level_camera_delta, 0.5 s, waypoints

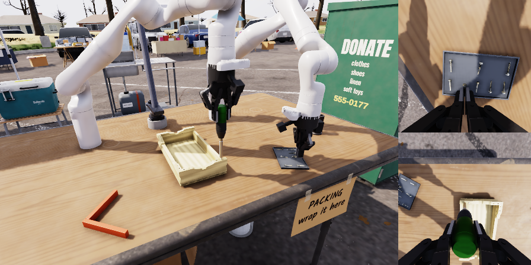R 59 232 620, 0 100 1, -91 1 -41, 33. L 352 412 680, -1 100 0, 1 0 100, 2. Camera 460, -2 43 90, 100 4 0

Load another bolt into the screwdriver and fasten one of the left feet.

R498513501500500500467 L465462532489488528498
